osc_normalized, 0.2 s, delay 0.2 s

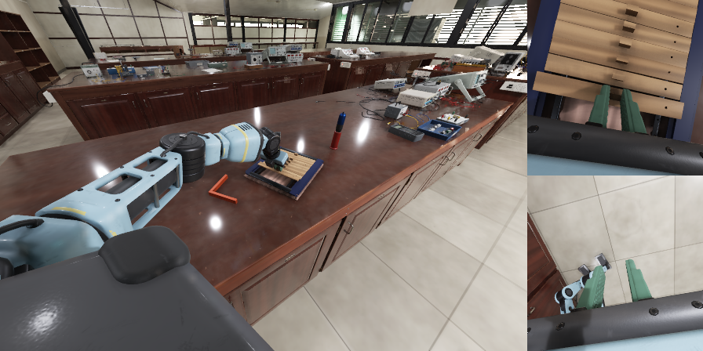R 300 -440 156, -1 0 -100, -34 -94 0, 31. L 751 405 57, 46 4 -88, 6 -100 -1, 17. Base. Head 38 39. Camera 191 53 535, 62 48 -62, 62 -79 0

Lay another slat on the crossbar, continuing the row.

[0.000, 0.000, 0.000, 0.000, 0.000, 0.000, 0.44, 0.004, -0.012, -0.013, 0.000, 0.000, 0.000, 0.99, 0.000, 0.000, 0.000, 0.000, 0.000]
